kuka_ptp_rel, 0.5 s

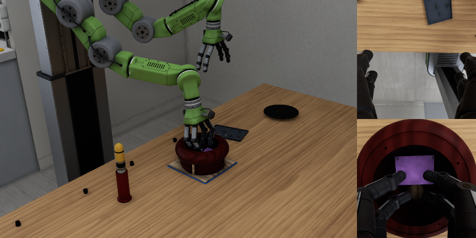R joints -29 47 -25 60 17 -82 144, 588 53 80, 23 0 -97, 1 -100 0, 24, tips 19 -23 145, 18 18 144, -18 17 144, -18 -16 144. L joints 31 -25 60 83 75 -165 134, 375 375 257, 0 0 -100, 0 -100 0, 126, tips 18 74 147, 18 -74 147, -18 -74 147, -18 74 147. Torso joints 839. Base. Camera 1554 -1019 883, -64 64 -43, 72 69 -4

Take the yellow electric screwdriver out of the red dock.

R: PTP_REL {A1 0.00, A2 -0.04, A3 -0.01, A4 0.09, A5 0.01, A6 -0.04, A7 0.01}
R: GRIP(43.9)
L: PTP_REL {A1 0.01, A2 -0.05, A3 0.02, A4 0.04, A5 0.01, A6 -0.01, A7 0.01}
